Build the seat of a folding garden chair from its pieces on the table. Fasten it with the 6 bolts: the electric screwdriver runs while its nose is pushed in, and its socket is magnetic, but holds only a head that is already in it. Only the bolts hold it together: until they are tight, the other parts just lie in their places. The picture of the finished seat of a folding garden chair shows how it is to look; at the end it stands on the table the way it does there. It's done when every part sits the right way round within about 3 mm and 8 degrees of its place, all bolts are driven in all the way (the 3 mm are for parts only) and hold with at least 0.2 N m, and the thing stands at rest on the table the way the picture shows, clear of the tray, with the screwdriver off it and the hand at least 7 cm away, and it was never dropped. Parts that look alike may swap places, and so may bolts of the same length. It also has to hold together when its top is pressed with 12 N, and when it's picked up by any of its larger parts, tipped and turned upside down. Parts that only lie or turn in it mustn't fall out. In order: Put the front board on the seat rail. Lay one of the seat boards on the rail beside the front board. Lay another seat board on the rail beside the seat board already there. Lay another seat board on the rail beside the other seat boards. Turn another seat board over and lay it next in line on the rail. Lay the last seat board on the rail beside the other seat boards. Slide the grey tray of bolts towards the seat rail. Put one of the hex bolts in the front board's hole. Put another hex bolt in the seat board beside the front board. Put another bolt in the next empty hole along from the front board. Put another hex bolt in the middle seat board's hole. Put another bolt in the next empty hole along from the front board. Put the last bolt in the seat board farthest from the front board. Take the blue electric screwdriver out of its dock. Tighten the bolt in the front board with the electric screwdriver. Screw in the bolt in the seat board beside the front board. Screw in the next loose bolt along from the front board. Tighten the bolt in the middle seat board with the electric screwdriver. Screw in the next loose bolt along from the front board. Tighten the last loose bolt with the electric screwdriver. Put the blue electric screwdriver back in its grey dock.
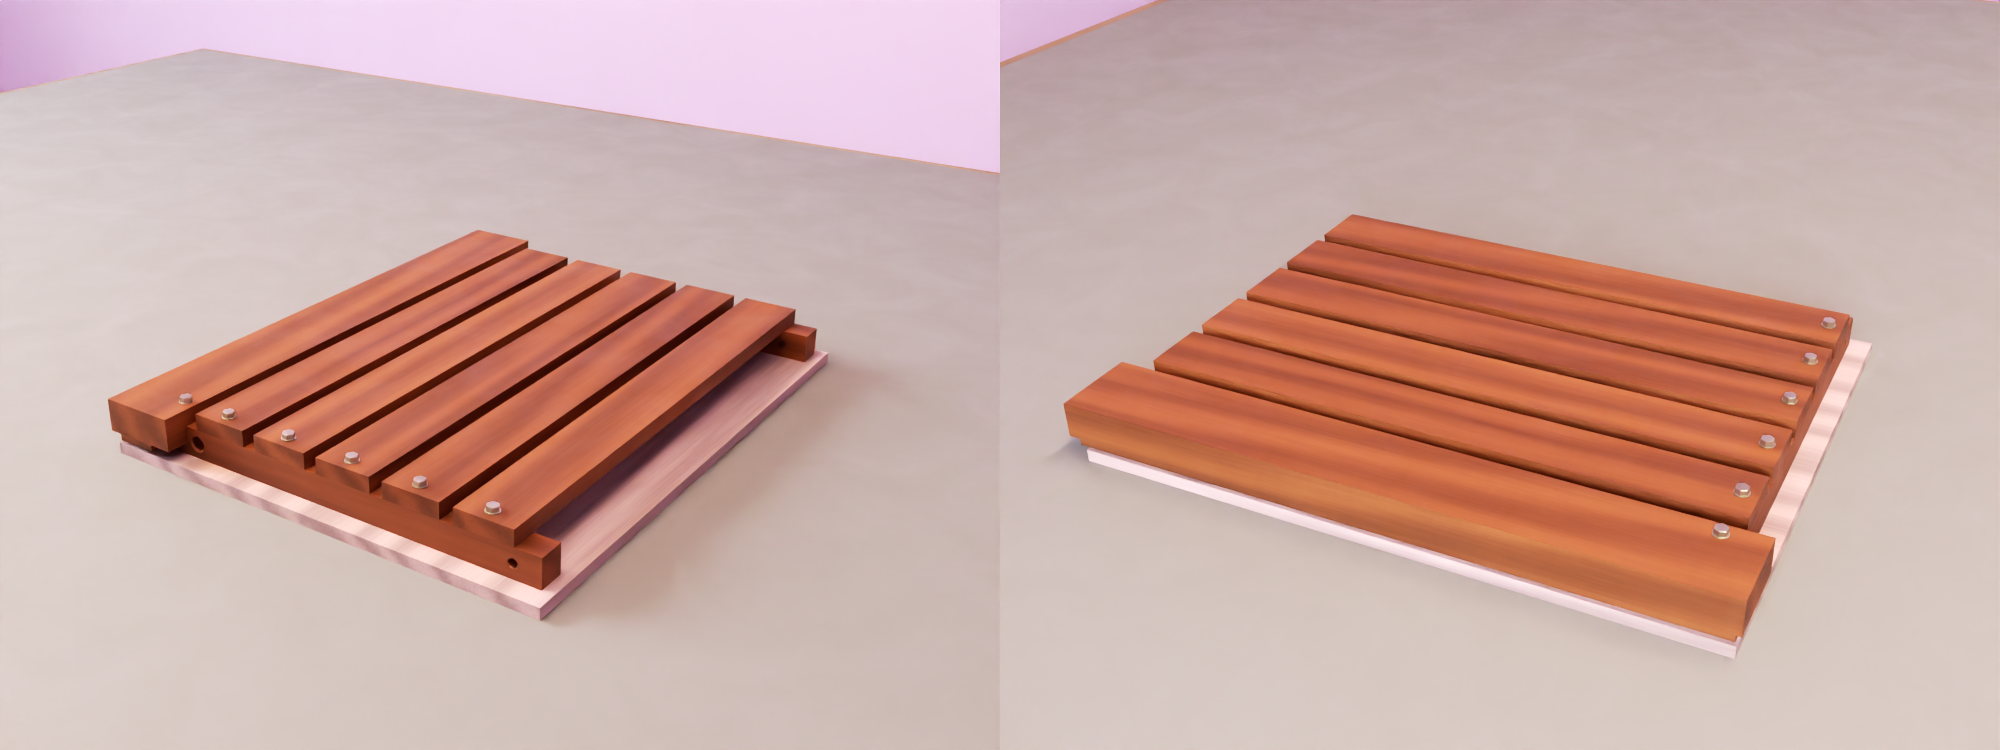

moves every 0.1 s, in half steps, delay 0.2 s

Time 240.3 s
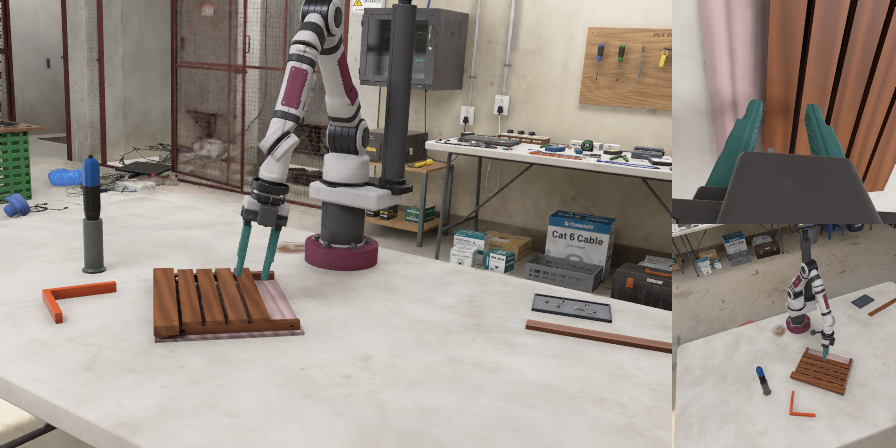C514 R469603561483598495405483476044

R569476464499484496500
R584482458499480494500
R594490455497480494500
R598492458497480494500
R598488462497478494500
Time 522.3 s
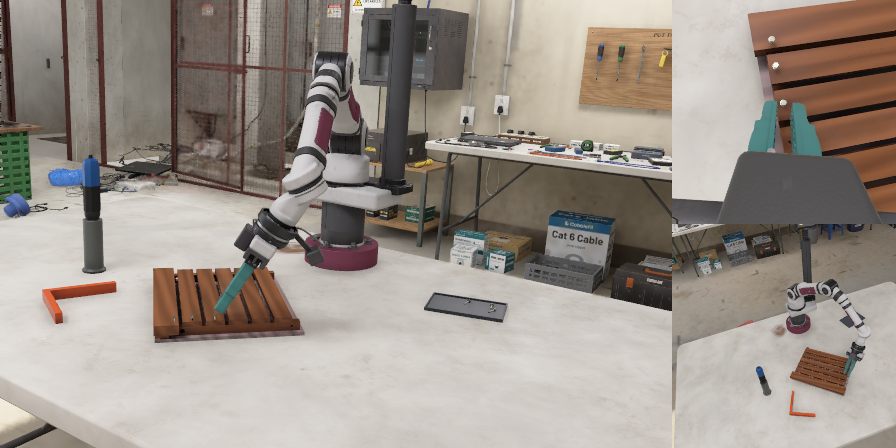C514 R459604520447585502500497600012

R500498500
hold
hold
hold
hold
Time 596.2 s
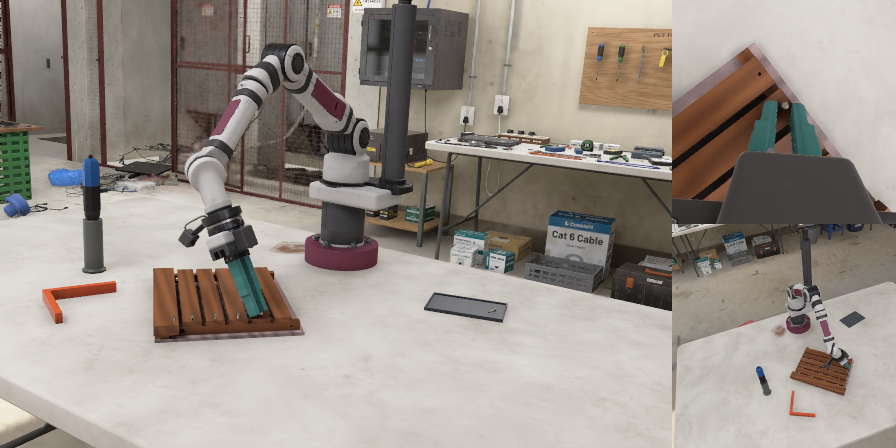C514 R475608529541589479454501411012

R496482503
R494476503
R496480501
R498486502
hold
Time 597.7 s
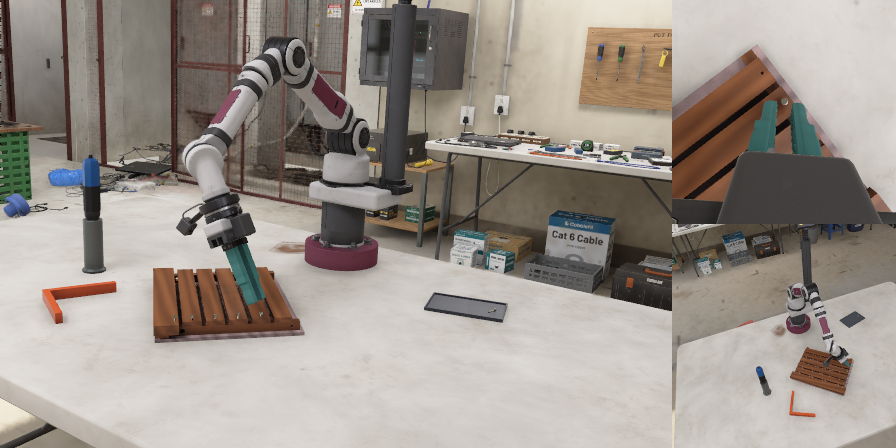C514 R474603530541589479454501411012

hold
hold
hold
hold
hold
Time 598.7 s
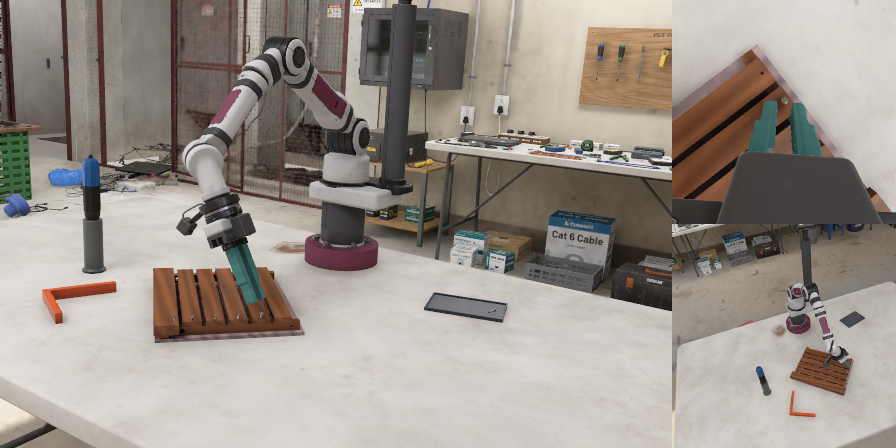C514 R474603530541589479454501411012

hold
hold
hold
hold
hold
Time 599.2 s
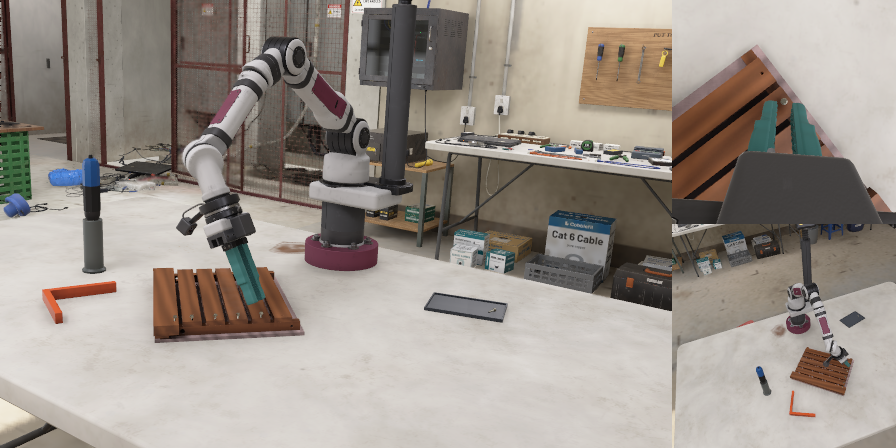C514 R474603530541589479454501411012

hold
hold
hold
hold
hold
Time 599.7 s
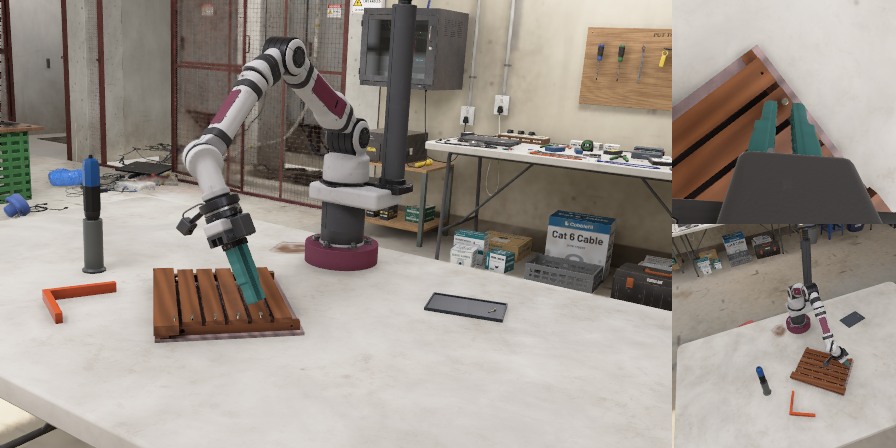C514 R474603530541589479454501411012

hold
hold
hold
hold
hold
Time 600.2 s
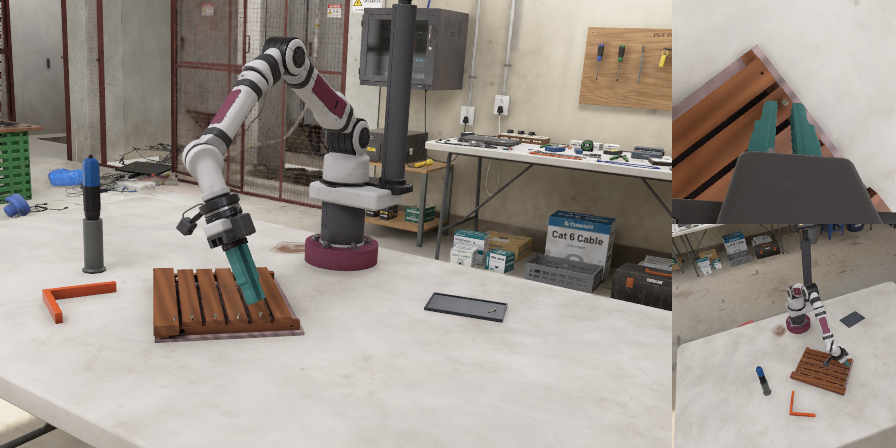C514 R474603530541589479454501411012

hold
hold
hold
hold
hold
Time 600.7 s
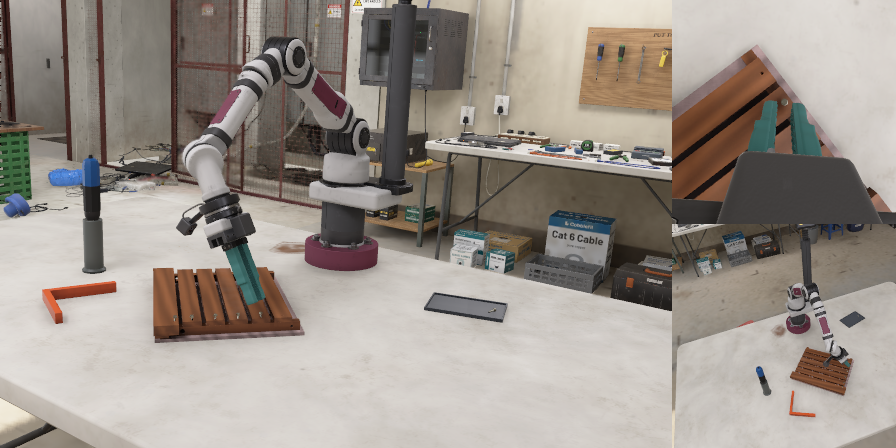C514 R474603530541589479454501411012

hold
hold
hold
hold
hold
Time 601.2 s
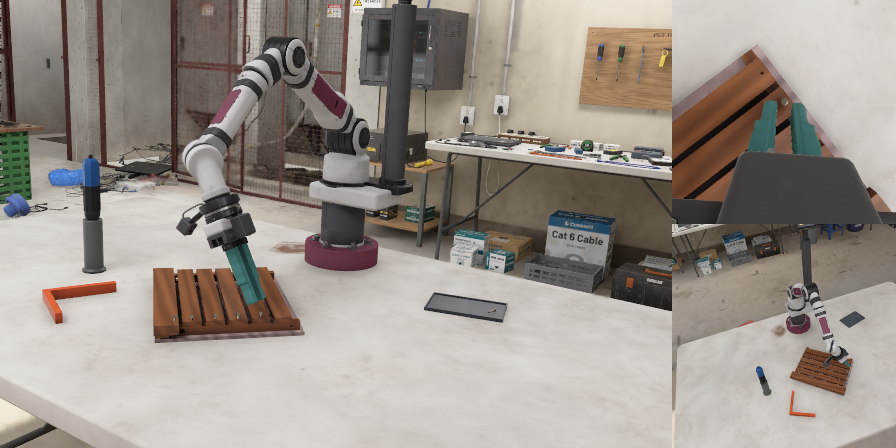C514 R474603530541589479454501411012

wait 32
R502494502
R505486505502498502503
R523480509505494507500
R544476516507488511496
R563474526510482519500
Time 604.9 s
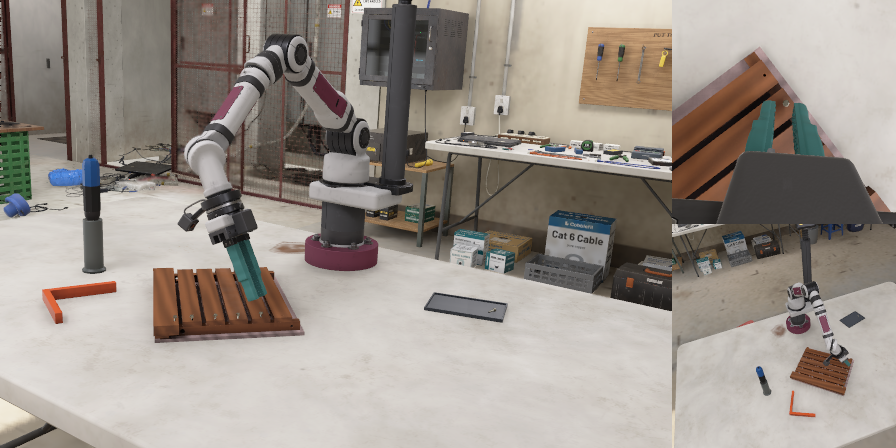C514 R475601531540590481455501411015

R578478534515476526500
R588484537517474528506
R592490538514472530500
R590494536512472530500
R589496533510474532500
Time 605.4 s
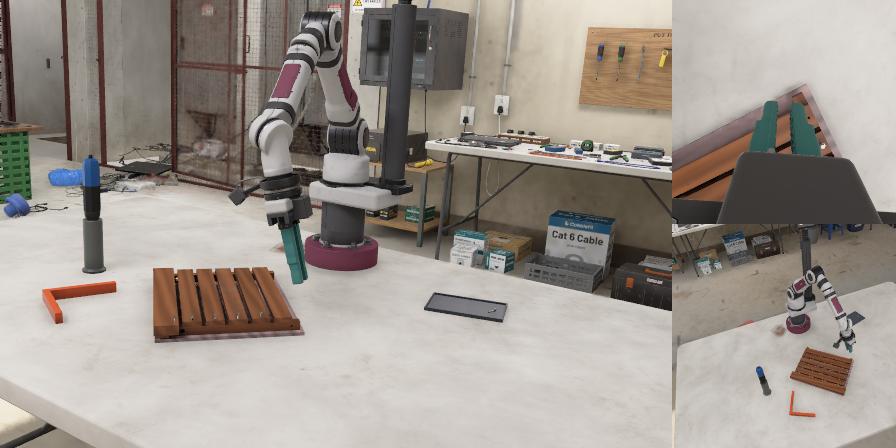C514 R494595539521598496472502404011

R590500536508474531500
R596502536508472533500
R596504534506472533500
R595504532502474532500
R591508532500474530500
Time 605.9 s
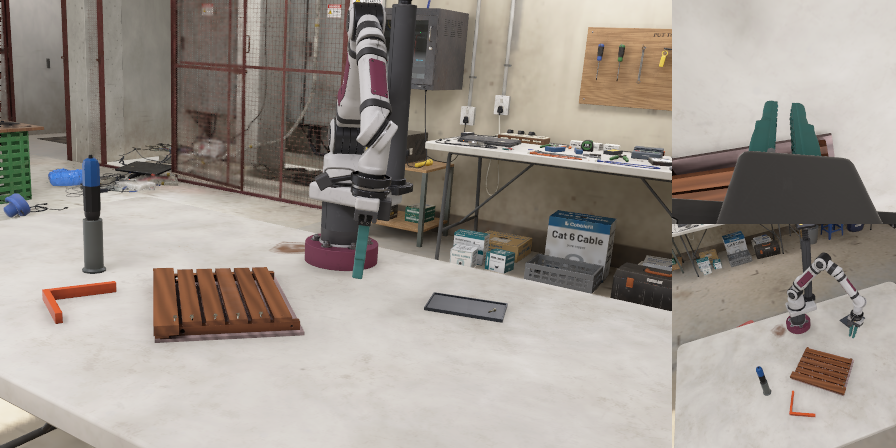C514 R518595548490599504496504400011

R591512532498474532500
R591516534496474532500
R591516534494474531500
R593516530494472530500
R597516526492472529500
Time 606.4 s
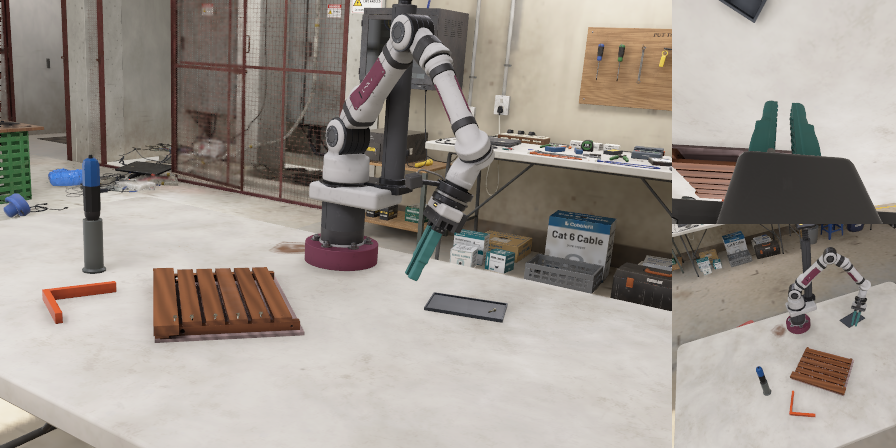C514 R542597557460591495519503402011

R597518526488474529500
R597522528486474529500
R594526526487474527500
R590532521487476525500
R571536515490482517500
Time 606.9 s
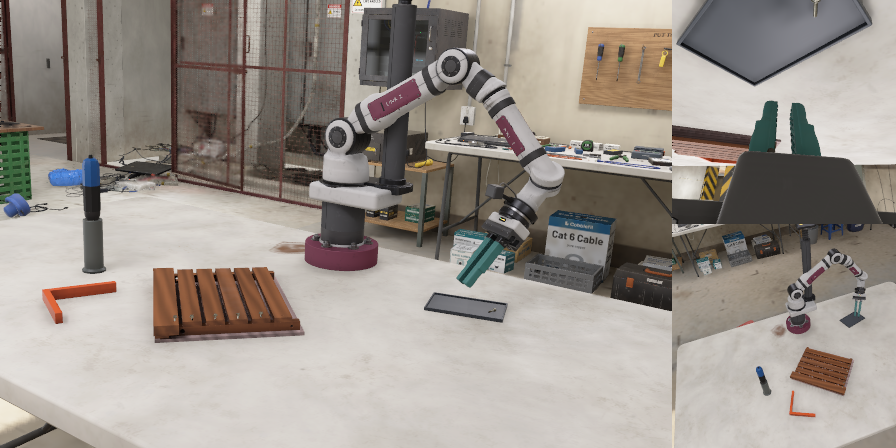C514 R568602564439575474542502409011

R547540510493486511500
R524532503495492505500
R510522499
hold
R500504500
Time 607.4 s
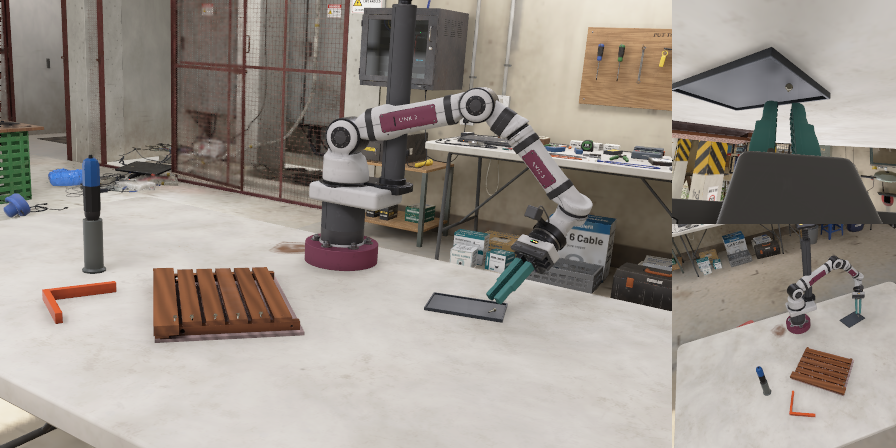C514 R581610567434564460553501415011

hold
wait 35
R500504498500498500500
R500506496500496500500
R498508498500496500500
R496510500
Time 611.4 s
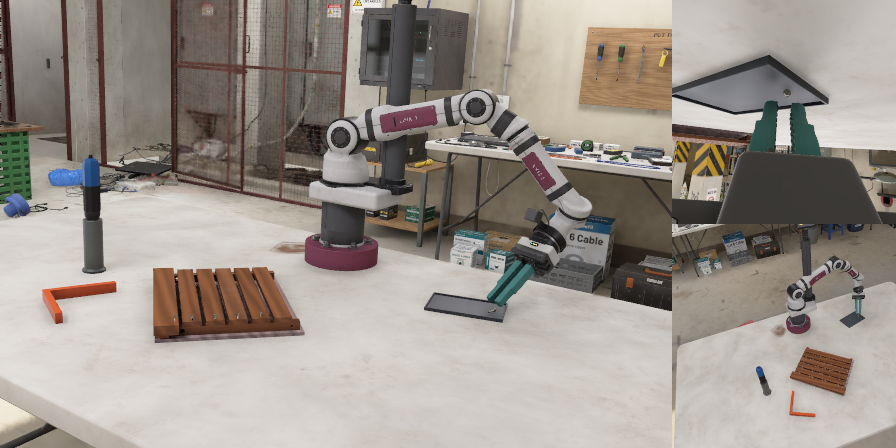C514 R581612567435565460553501415011

R498510500500498500500
R500508500
R500506500
R500504498
hold
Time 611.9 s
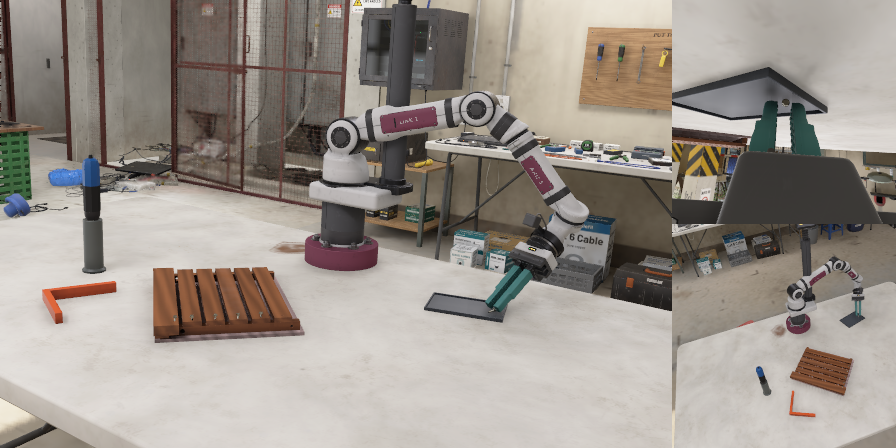C514 R581614567436565458555501417011

hold
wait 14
R500500500500500500489
hold
hold
hold
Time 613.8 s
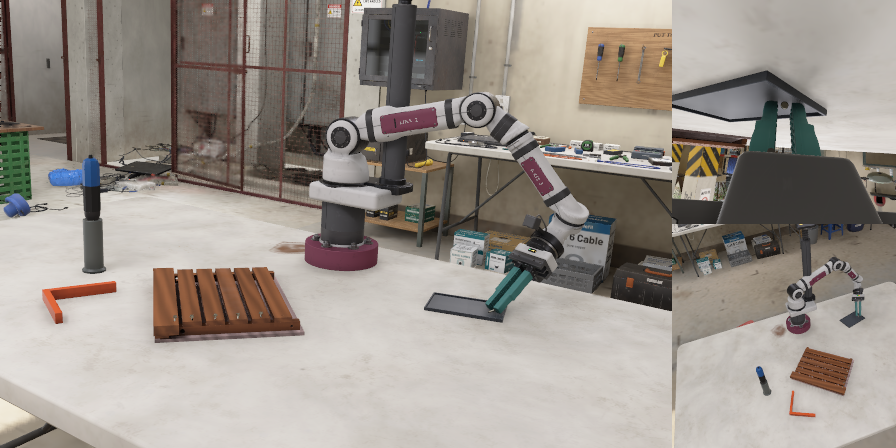C514 R581614567436565458555501417007

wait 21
R500494502
R496486501500500498500
R484472498503504494500
R471462492505510491500
R449460486510518483500
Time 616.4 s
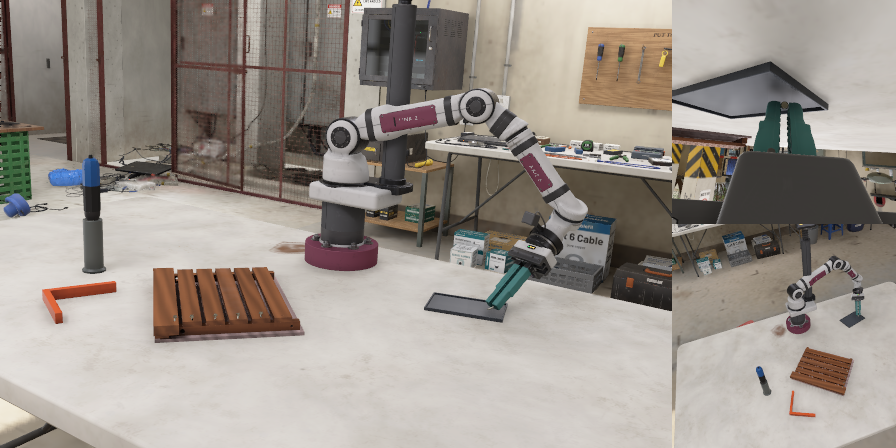C514 R580612567437566459555501417006

R428464479513522475500
R416472477514526471500
R410478477514528469500
R412480475514528468500
R415478471512528465500
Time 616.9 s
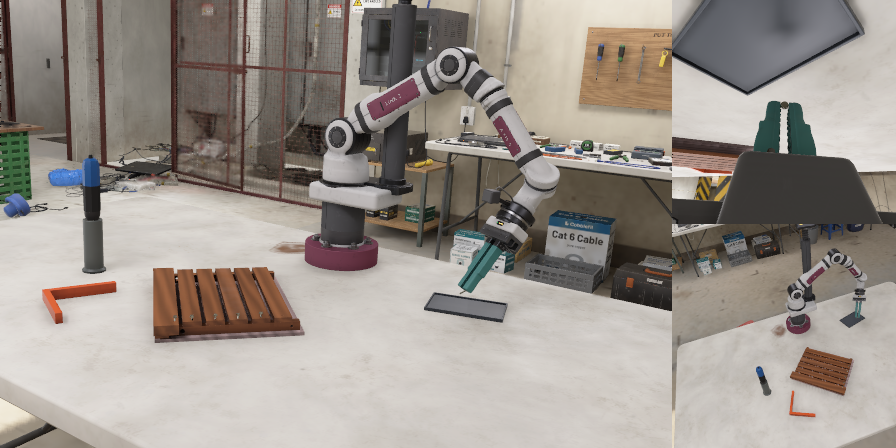C514 R563603562447582477539500408006

R413480469508528465500
R411482469506530465500
R411486469506530465500
R411488467504528464500
R411492469501528464500
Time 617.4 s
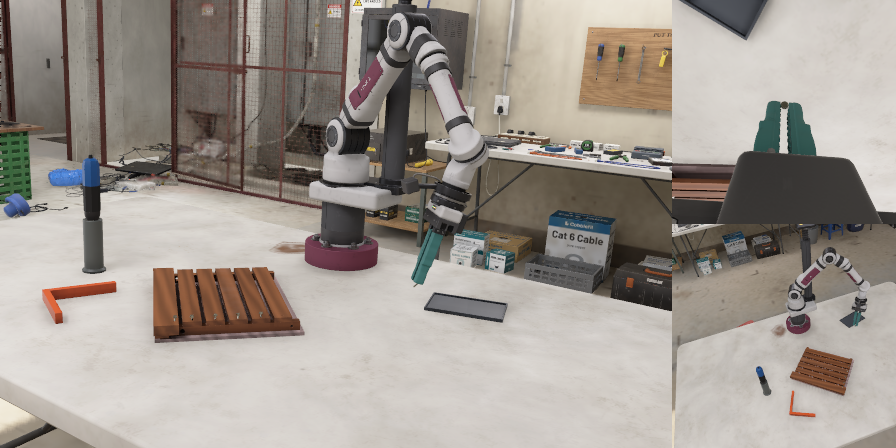C514 R540598554474597497514501401006

R411496471499528464500
R409498468496528465500
R408500464494530465500
R404502464492530465500
R404504464490528465500
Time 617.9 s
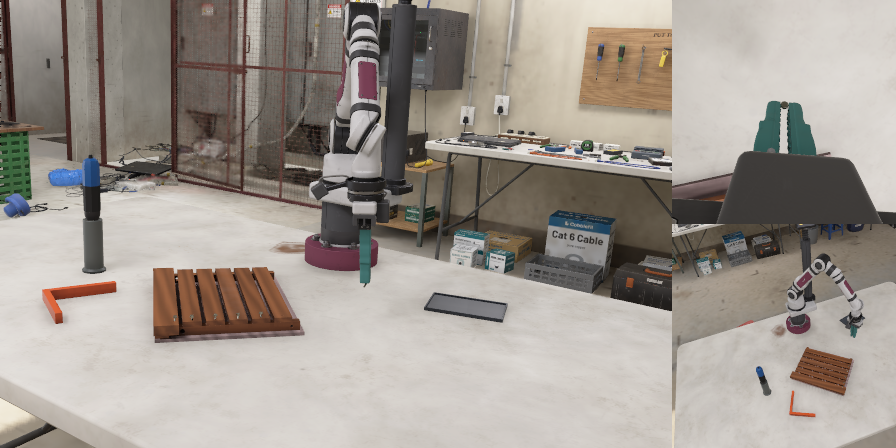C514 R517597545509600500488501401006

R406508464488528464500
R410512462486528466500
R420516462486526470500
R434520467487522476500
R454524478492516485500
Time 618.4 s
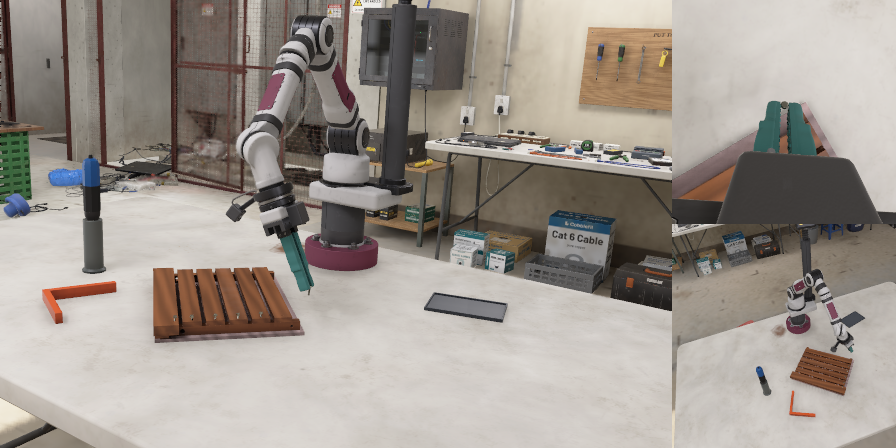C514 R492599536540590485463501407006

R475524489495508491500
R491520495
R498514498498502500500
hold
hold
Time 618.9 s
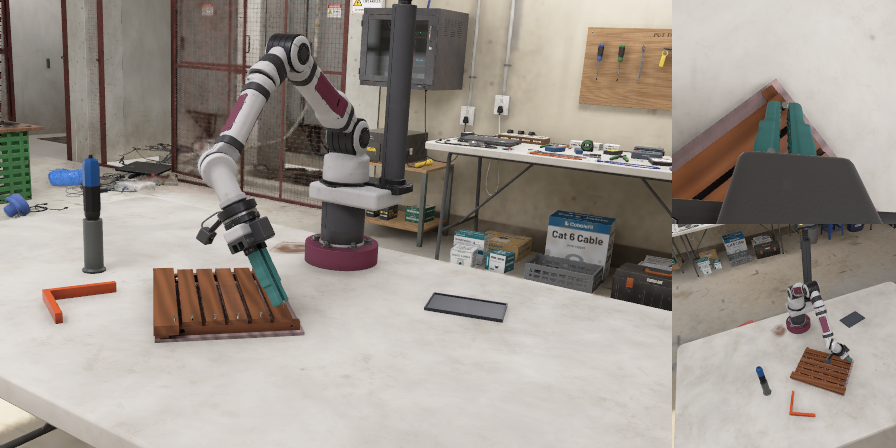C514 R484604532548585476454501411006

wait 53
R500502500
R500504500
R500506500502502500500
R500506502
hold
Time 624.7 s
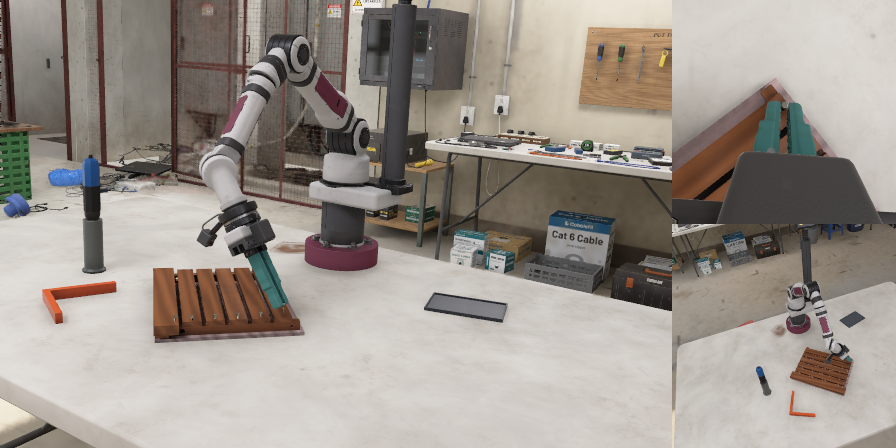C514 R484605532547585476454500411006

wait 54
R498500500
hold
R500502500
R500506500
R498506500
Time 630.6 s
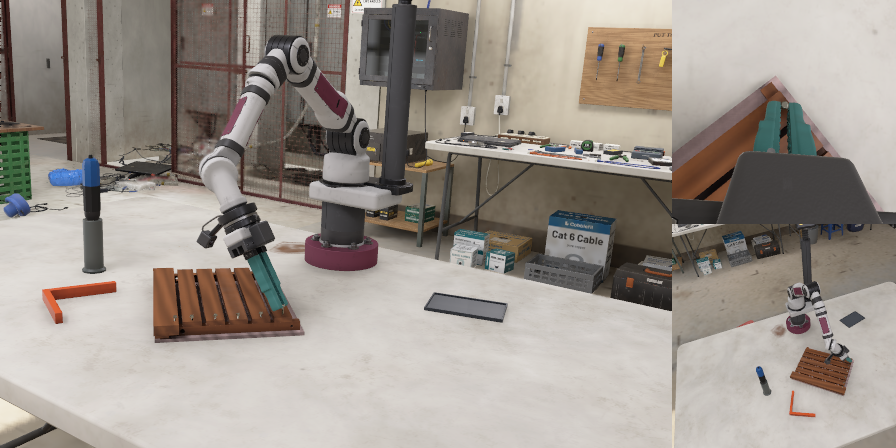C514 R484606532547585476453501412006

hold
hold
R498502500
R500504500
R500506500
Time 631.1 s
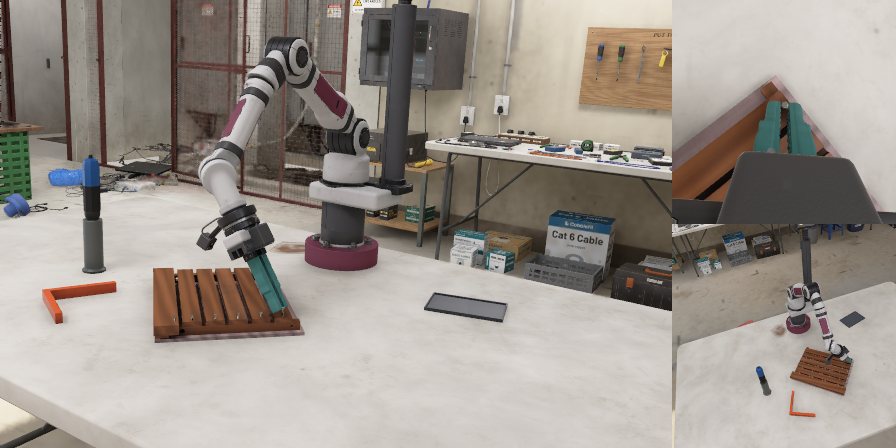C514 R484607532548585476453501412006

hold
hold
R500500502
hold
hold
R500500500
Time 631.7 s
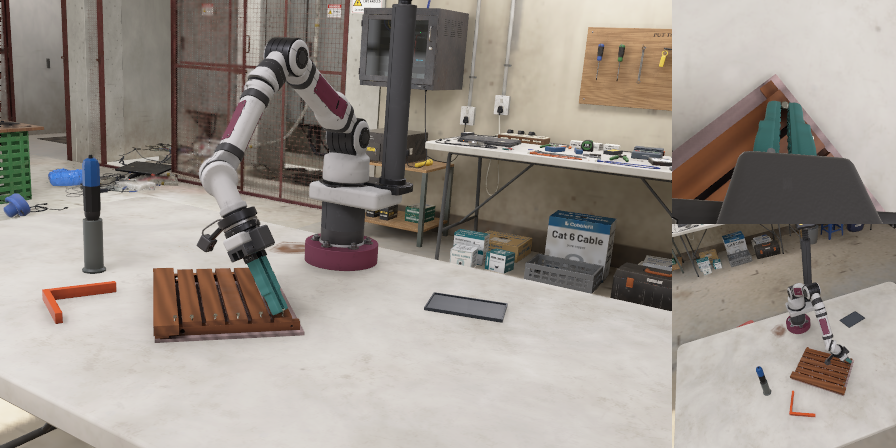C514 R484608532547585476453501412006

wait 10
R500500500500500500514
R500500500500500500506
hold
hold
hold
R500498500
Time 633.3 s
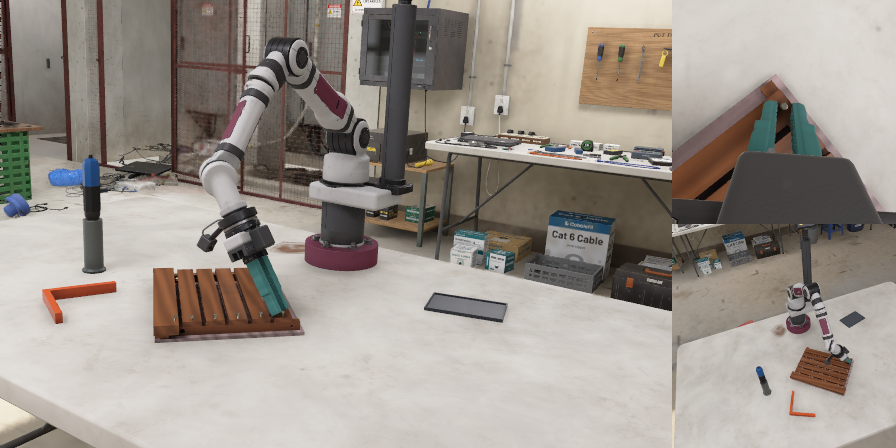C514 R484608532547585476453501412012

R500496502
R496488503
R494478503
R494478501
R496482501
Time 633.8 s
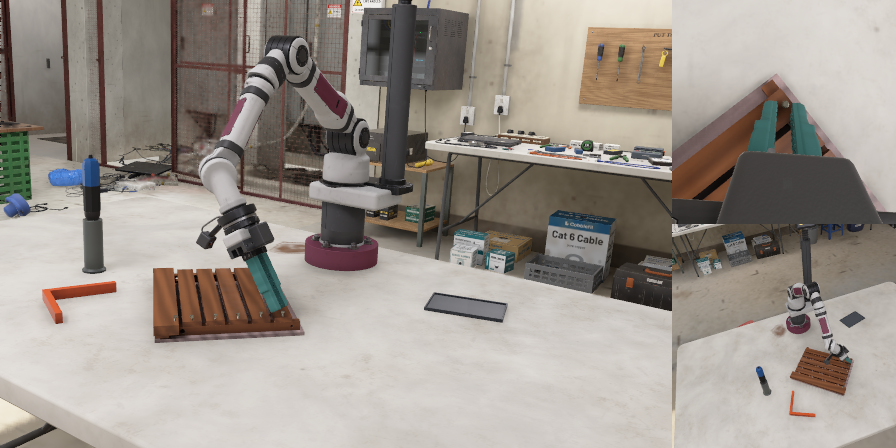C514 R483606532547585476453501412012

hold
hold
R500500500
hold
hold
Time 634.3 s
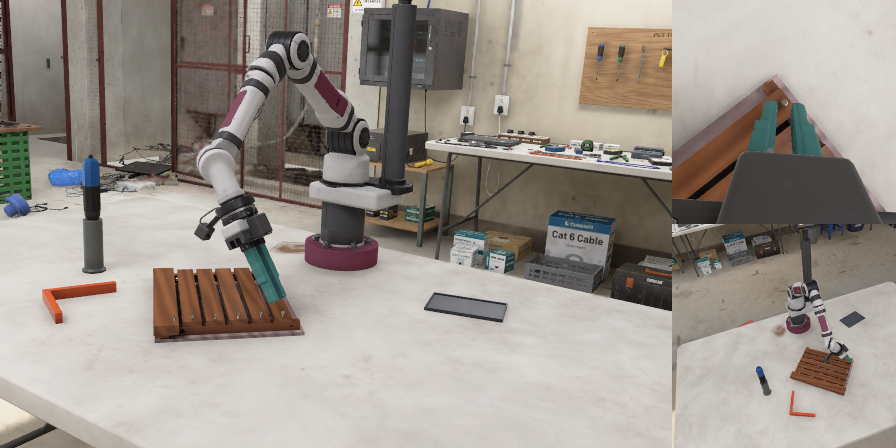C514 R483603533547585476453501412012

hold
hold
hold
hold
hold
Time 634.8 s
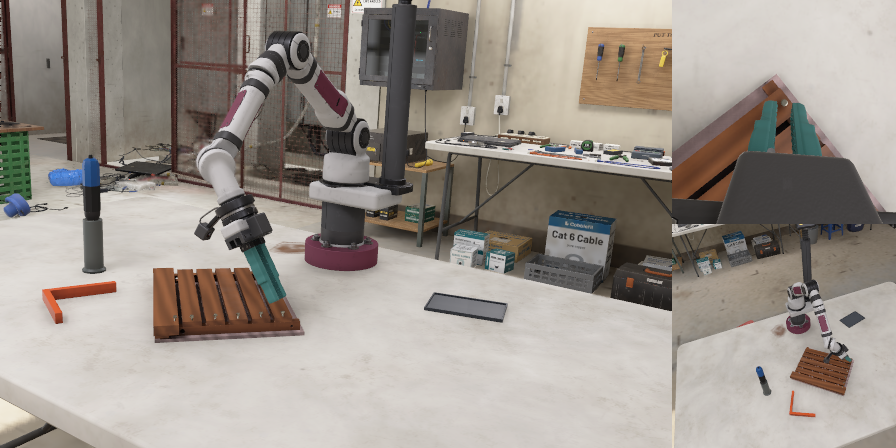C514 R483602533547585476453501412012

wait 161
R500496500
R500490502
R496478503
R489464505502504500500
R478452511504512500540
R465444526506520503500
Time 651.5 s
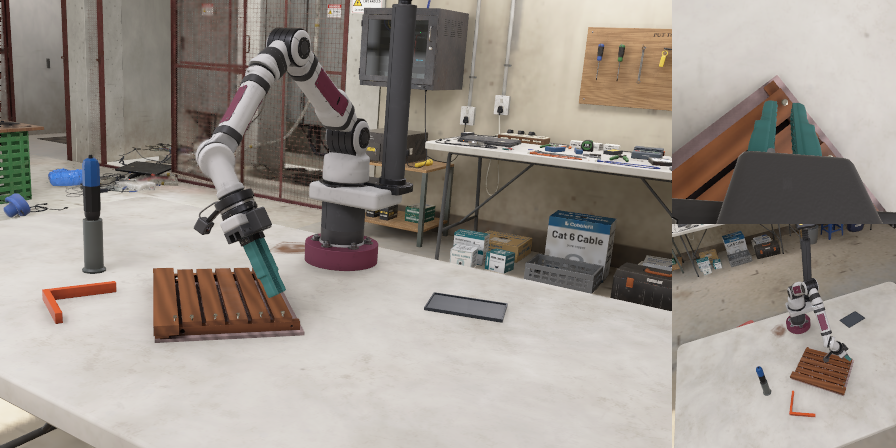C514 R482599533547585476453501412012

R447444538508528503500
R432448546508536503500
R425452553510538503500
R425452555512540501500
R425450555512542501500
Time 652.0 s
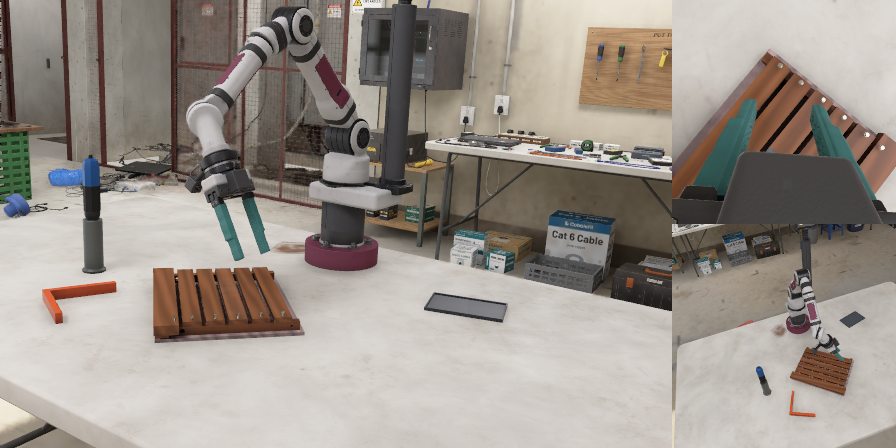C514 R469585542538587469432504427052

R423450555512542503500
R417452552510542503500
R415456548510544503500
R413460548510544503500
R413462550510544501500
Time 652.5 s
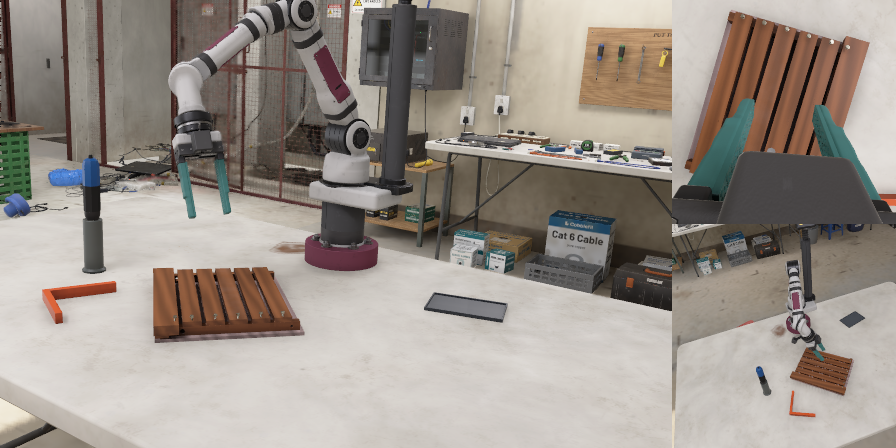C514 R448571555523591465409507459052

R415464554510546501500
R418464558510546503500
R418464562510546503500
R417464564510548501500
R415468564508548501500
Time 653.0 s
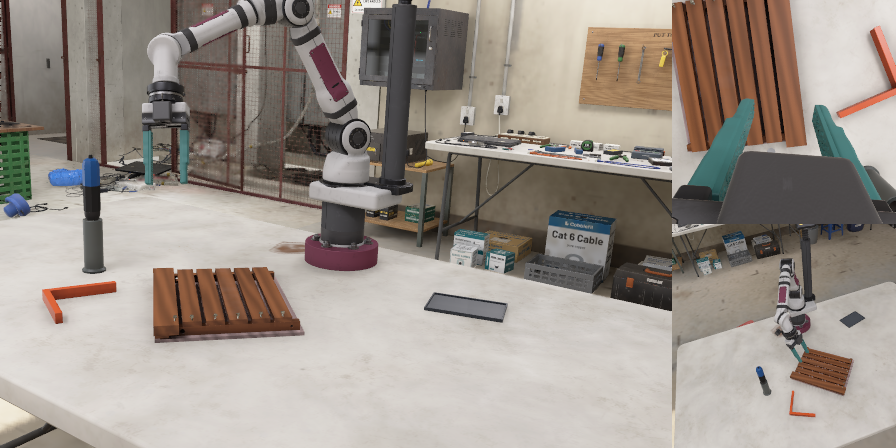C514 R426561568507594465400508500052

R413474564508548503500
R411476563508548503500
R409476563508548503500
R411478563508548503500
R415482564506550503500
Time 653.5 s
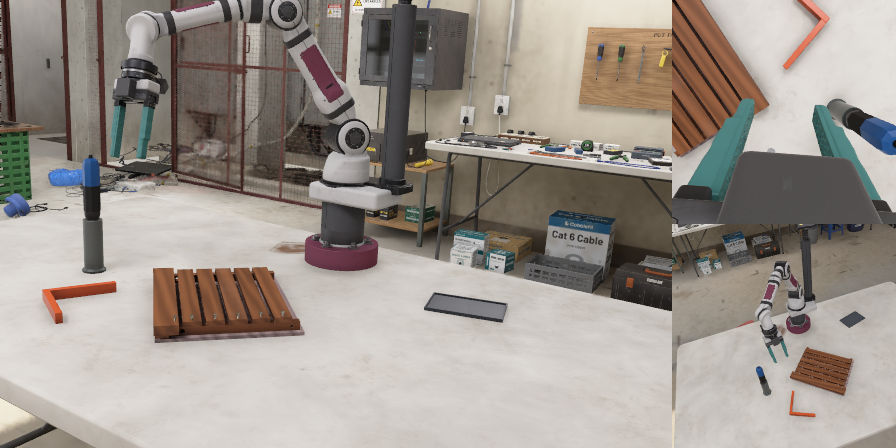C514 R403552584493596472410506543052

R424492557506544503500
R438504545505536505500
R458512529503524504500
R476514515502512502500
R489512507
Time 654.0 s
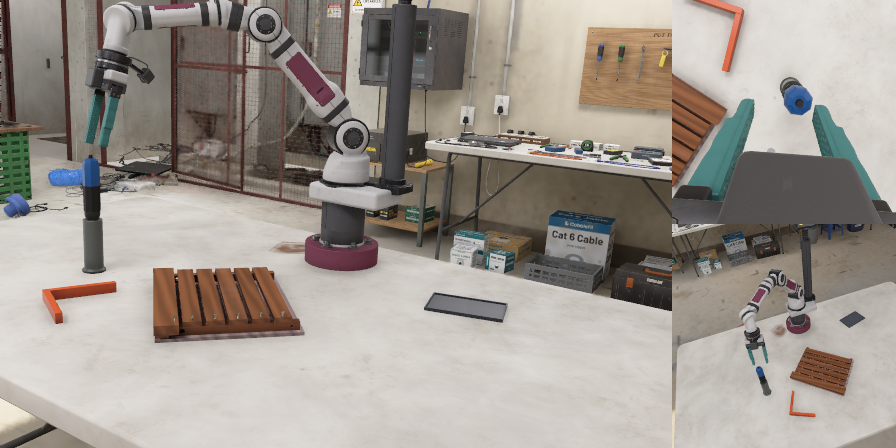C514 R383550598482596481433502574052

hold
hold
hold
hold
hold
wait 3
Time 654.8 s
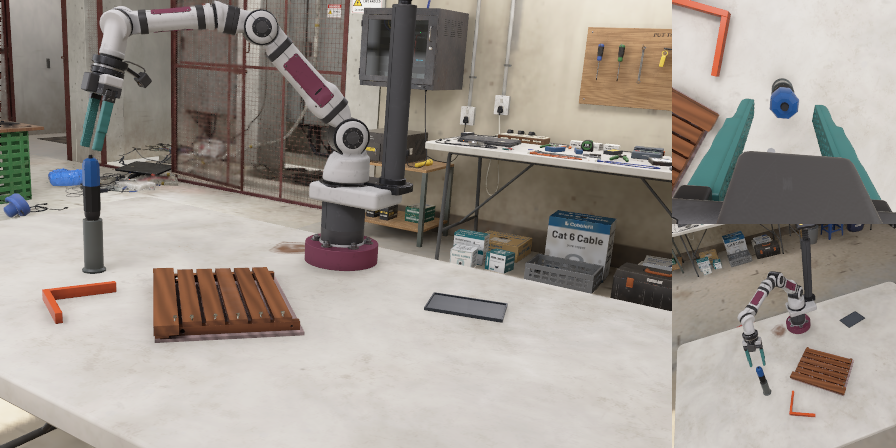C514 R381552599481596482435501576052

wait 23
R500502500
R500508500
R498520502
R498536502
R498550500
R498562500500502500500
R498570500
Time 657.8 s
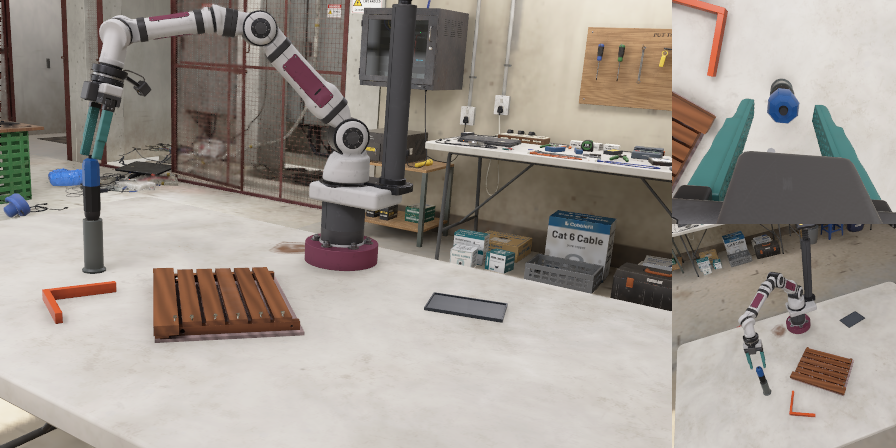C514 R381558599481596482435501576052

R500572502
R502566502
R502552500
R500538500
R500522500
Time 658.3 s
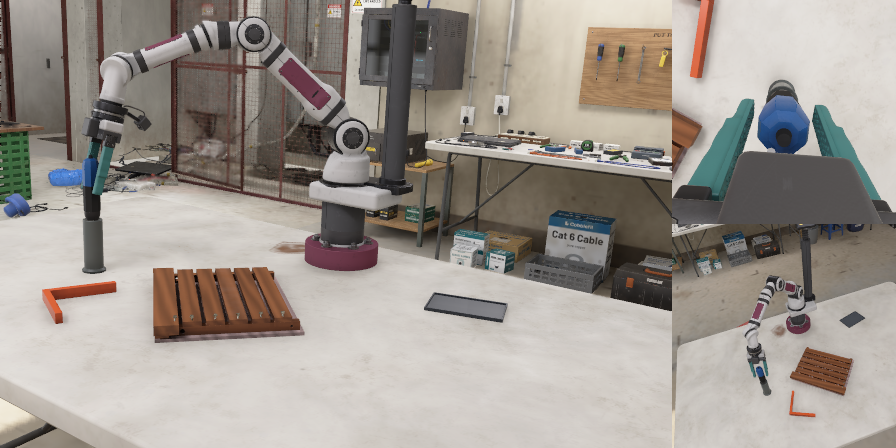C514 R381576599481596482435501576052

R500510500
hold
R500500500
R500500500500500500460
R500500500500500500460
R500500500500500500460
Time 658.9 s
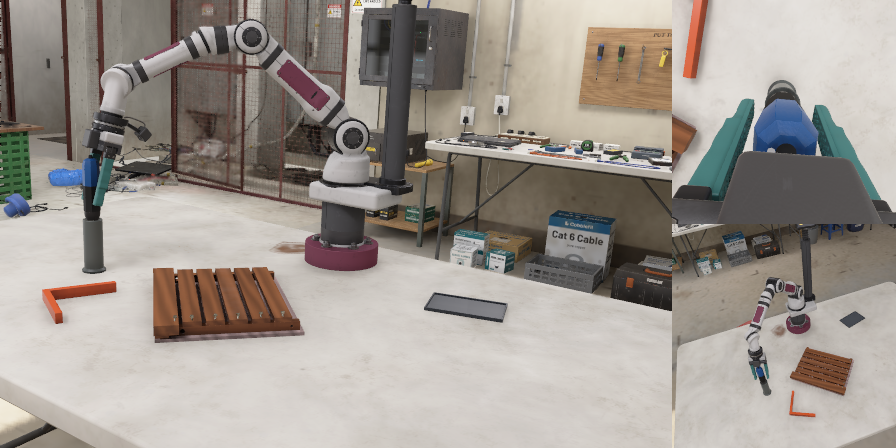C514 R381580599481596482435501576052

R500500500500500500460
R500500500502500500490
R500500500502500500490
R500500502500500500490
hold
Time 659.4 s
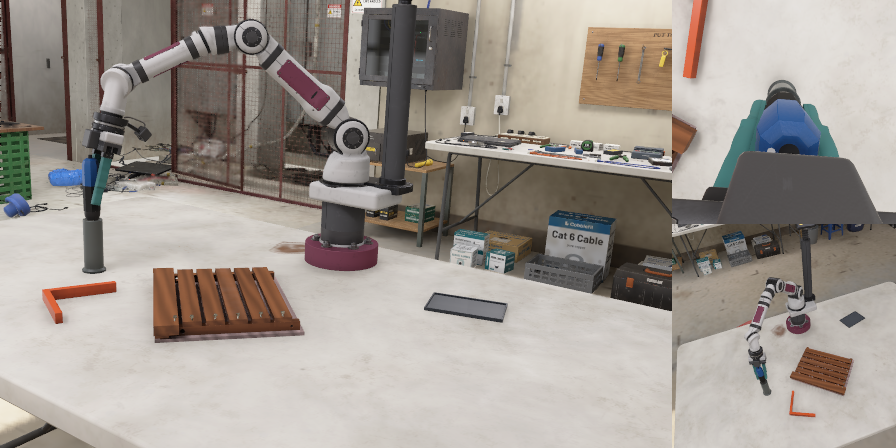C514 R381580599481597483435501576031

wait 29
R500496502
R500488502
R500470502
R498446500
R498432500
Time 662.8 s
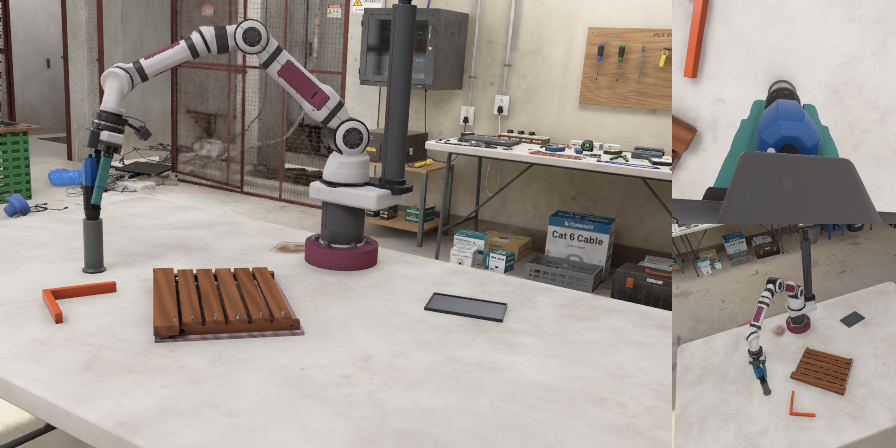C514 R381579599481597482435501576031

R500428500
R500424498
R502420496
R507424491500496500500
R515434478500490500500
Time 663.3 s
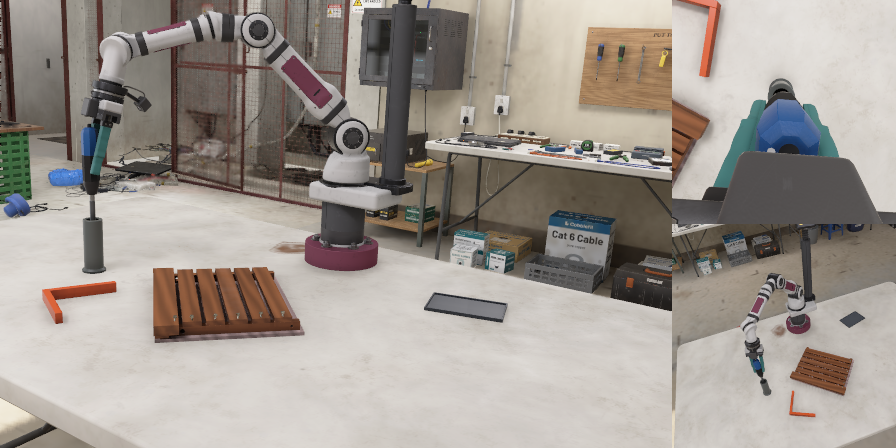C514 R381563599481597483435501576031

R530450457500484500500
R544466437498480500500
R554480424498476500500
R556490420500472500500
R557494416500470500500
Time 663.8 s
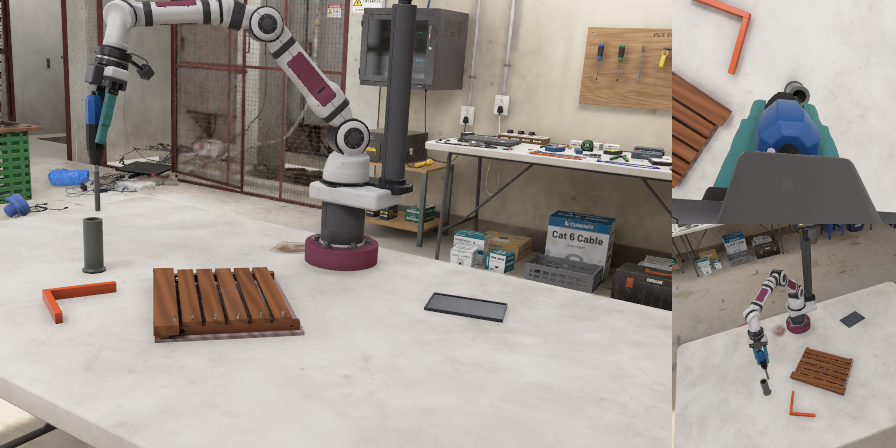C514 R387547591482597481428501569031

R559498413498470500500
R561502413498472500500
R563508413498472498500
R565508415498472498500
R565508415498472500500
